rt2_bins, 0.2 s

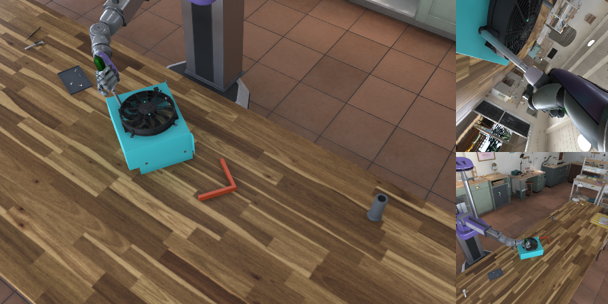R 817 298 263, 96 18 -20, -18 98 0, 0, tips 34 66 102, 18 32 75, 5 29 74, -8 26 69, -18 29 64. Base. Camera 1487 1307 1344, -51 -37 -77, -59 81 0

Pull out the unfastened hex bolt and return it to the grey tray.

0 129 129 128 128 128 128 255 128 128 128 128 128 128 128 128 128 128 128 128 128 128 128 128 128 128
